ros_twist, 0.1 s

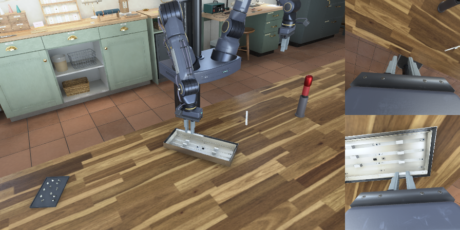R 463 -378 60, -1 1 -100, -84 -54 0, 17. L 343 340 272, 0 0 -100, 34 -94 0, 30. Base. Camera 1269 -883 742, -75 39 -53, 49 87 -6

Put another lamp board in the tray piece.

right_twist: {linear: {x: -0.002, y: -0.004, z: -0.034}, angular: {x: -0.05, y: -0.03, z: 0.00}}
right_gripper: {position: 0.014}
left_twist: {linear: {x: 0.000, y: 0.000, z: 0.000}, angular: {x: 0.00, y: 0.00, z: 0.00}}
left_gripper: {position: 0.030}
cmd_vel: {linear: {x: 0.000, y: 0.000}, angular: {z: 0.00}}
